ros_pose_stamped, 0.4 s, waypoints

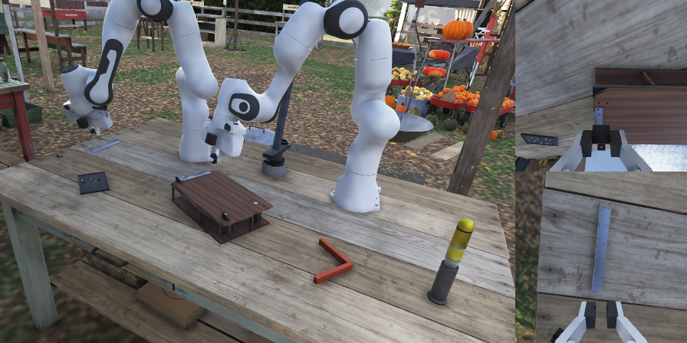R 274 -738 92, -26 0 -97, -15 99 4, 11. L 269 -119 135, 23 -10 -97, 37 93 -1, 19. Camera 1263 511 648, -82 -38 -43, -45 89 8
right_pose: {position: {x: 0.2738, y: -0.7383, z: 0.0917}, orientation: {x: 0.079, y: -0.988, z: -0.009, w: 0.129}}
right_gripper: {position: 0.0114}
left_pose: {position: {x: 0.2691, y: -0.1193, z: 0.1351}, orientation: {x: 0.186, y: 0.974, z: -0.029, w: 0.125}}
left_gripper: {position: 0.0186}

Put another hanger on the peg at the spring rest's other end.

right_pose: {position: {x: 0.2687, y: -0.7564, z: 0.0605}, orientation: {x: 0.021, y: -0.991, z: 0.004, w: 0.129}}
left_pose: {position: {x: 0.2682, y: -0.1194, z: 0.1057}, orientation: {x: 0.191, y: 0.973, z: -0.028, w: 0.125}}
left_gripper: {position: 0.0000}
